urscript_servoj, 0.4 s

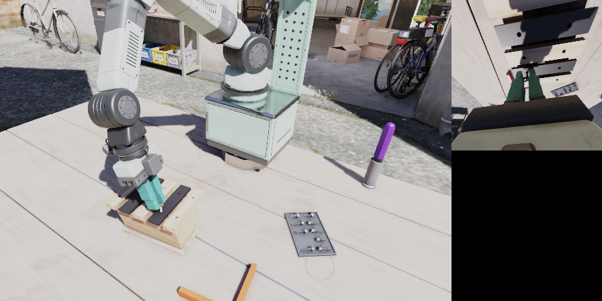R joints 24 51 32 100 -12 39 -93, 489 26 149, -6 30 -95, -98 -19 0, 14. Camera 817 419 596, -72 -45 -53, -55 84 2
servoj([0.4139, 0.8848, 0.5608, 1.7444, -0.2048, 0.6726, -1.6185])
rq_move(218)

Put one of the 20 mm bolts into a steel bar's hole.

servoj([0.4111, 0.8947, 0.5566, 1.7433, -0.2084, 0.6645, -1.6184])
rq_move(255)
